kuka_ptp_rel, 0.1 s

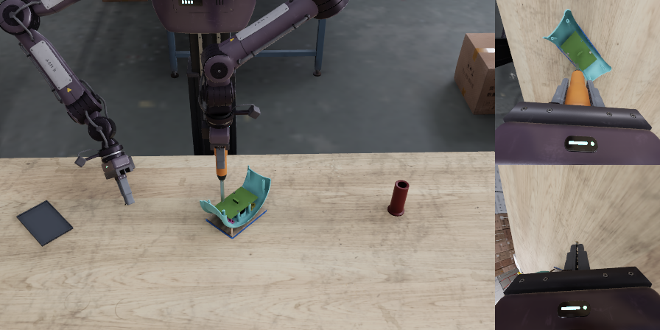R joints 47 64 -103 103 3 -19 -27, 454 -214 73, 57 33 -76, -59 -48 -65, 2. L joints 101 15 -121 98 -61 6 82, 443 43 211, 1 0 -100, 100 0 1, 35. Torso joints 846. Base. Camera 1564 95 1176, -75 1 -66, 2 100 0

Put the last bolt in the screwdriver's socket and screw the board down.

R: PTP_REL {A1 -1.23, A2 -1.77, A3 -1.97, A4 -0.21, A5 6.71, A6 1.08, A7 -10.92}
R: GRIP(0.0)
L: GRIP(0.0)
